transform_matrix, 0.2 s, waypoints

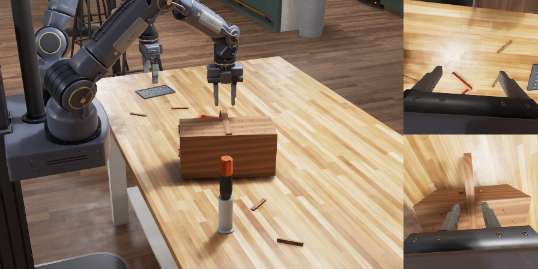R 553 -80 965, 0 0 -100, 96 -28 0, 42. L 391 229 973, 1 0 -100, 0 100 0, 110. Base. Camera -86 -1660 1673, 30 85 -44, 94 -34 -1
right matrix: 0.281 0.960 0.004 0.553 0.960 -0.281 -0.005 -0.080 -0.003 0.005 -1.000 0.965; gripper: 0.042
left matrix: -1.000 -0.002 0.007 0.391 -0.002 1.000 0.000 0.229 -0.007 0.000 -1.000 0.973; gripper: 0.110
base: 0.000 0.000 0.000

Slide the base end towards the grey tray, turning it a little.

right matrix: 0.281 0.960 0.004 0.557 0.960 -0.281 -0.005 -0.067 -0.003 0.005 -1.000 0.946
left matrix: -1.000 -0.003 0.006 0.391 -0.003 1.000 -0.003 0.230 -0.006 -0.003 -1.000 0.973
